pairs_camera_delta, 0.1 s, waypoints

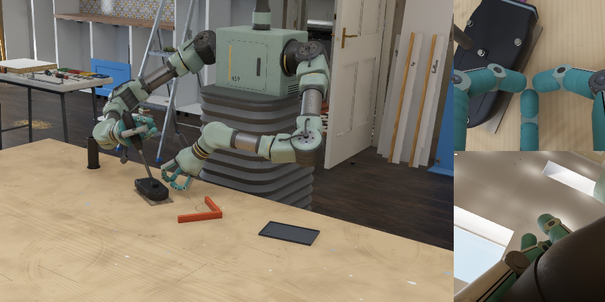R -239 -69 1786, 66 -7 -75, 68 -38 63, 26, tips 0 27 134, 12 12 155, -17 9 156. L -183 100 1899, -63 63 45, 23 -40 89, 8, tips 0 12 133, 10 -6 133, -10 -6 133. Base. Camera 689, 3 -96 -29

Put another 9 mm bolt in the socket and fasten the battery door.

R: position x=+1 y=+8 z=-13 rotation rx=+4.7 ry=-0.8 rz=+0.0 grip=+1 thumb thumb_x=+6 thumb_y=+7 thumb_z=-7 index index_x=-1 index_y=-4 index_z=-1 middle middle_x=+2 middle_y=-6 middle_z=-2 | L: position x=+1 y=+0 z=+0 rotation rx=+0.4 ry=+0.0 rz=-0.1 grip=-1 thumb thumb_x=+0 thumb_y=+0 thumb_z=+0 index index_x=+0 index_y=+0 index_z=+0 middle middle_x=+0 middle_y=+0 middle_z=+0 | base forward=+0 left=+0 turn_left=+0.0
